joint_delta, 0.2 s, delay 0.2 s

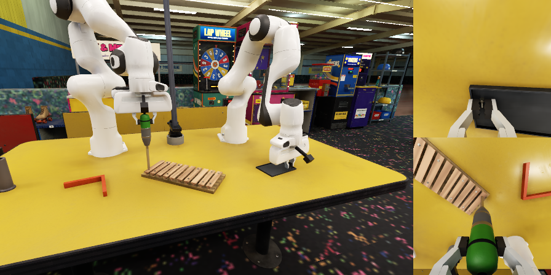R joints 35 -22 -4 159 -2 43 33, 374 -168 226, -1 0 -100, 0 -100 0, 36. L joints -19 24 6 145 -42 14 -144, 481 425 17, -2 12 -99, 16 -98 -12, 6. Camera 1155 -174 401, -91 29 -30, 30 95 1

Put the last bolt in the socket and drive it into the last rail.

R500498500500501501500464 L398507587511579479401499
